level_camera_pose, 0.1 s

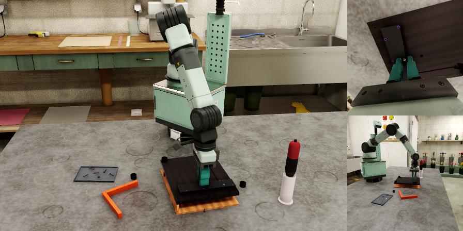R 96 639 923, 0 100 1, -21 -1 98, 16. Camera 712, 0 40 92, 100 0 0
R524660481500600501479499598016

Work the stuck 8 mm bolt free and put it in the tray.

R524660481500600500479500598000
